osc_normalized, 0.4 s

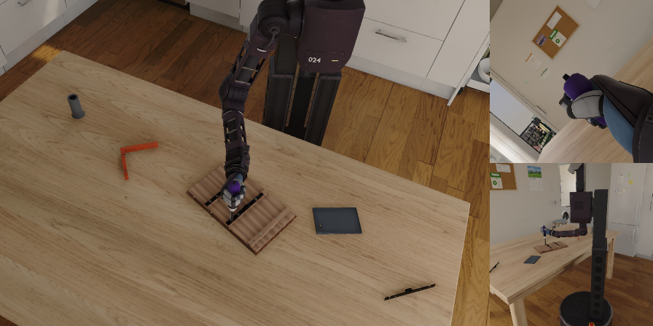R 520 -238 189, 83 54 12, 53 -84 12, 0, tips 31 51 87, 16 29 63, 5 27 62, -8 23 58, -18 24 54. Base. Camera 1176 -297 1208, -62 5 -79, 1 100 6

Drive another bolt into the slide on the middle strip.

[0.000, 0.000, 0.000, 0.000, 0.000, 0.000, 1.00, 0.000, 0.000, 0.000, 0.000, 0.000, 0.000, 0.000, 0.000, 0.000, 0.000, 0.000, 0.000, 0.000, 0.000, 0.000, 0.000, 0.000, 0.000]
